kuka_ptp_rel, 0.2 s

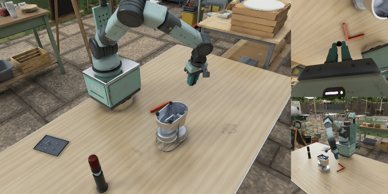R joints 15 46 50 100 -28 58 -113, 421 155 231, -21 9 -97, -38 -92 -1, 17. Camera 862 -647 848, -54 57 -62, 75 66 -5

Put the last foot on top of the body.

PTP_REL {A1 4.39, A2 0.23, A3 -0.65, A4 -1.68, A5 0.12, A6 1.58, A7 -3.58}
GRIP(0.4)
